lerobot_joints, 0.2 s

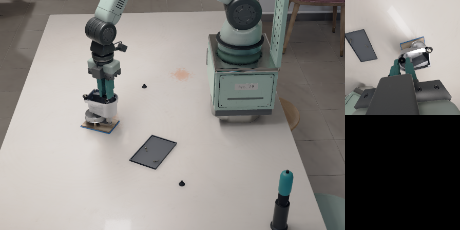R joints 1 44 25 106 -30 37 -17, 453 117 154, 0 0 -100, 86 -50 0, 18. Camera 282 1589 1091, -3 -82 -57, -100 4 -1
{"j1.pos": 0.8, "j2.pos": 44.2, "j3.pos": 25.2, "j4.pos": 105.9, "j5.pos": -29.8, "j6.pos": 36.6, "j7.pos": -17.4, "grip.pos": 19}

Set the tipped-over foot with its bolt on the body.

{"j1.pos": 0.7, "j2.pos": 44.4, "j3.pos": 25.0, "j4.pos": 105.8, "j5.pos": -29.9, "j6.pos": 36.4, "j7.pos": -17.2, "grip.pos": 13}
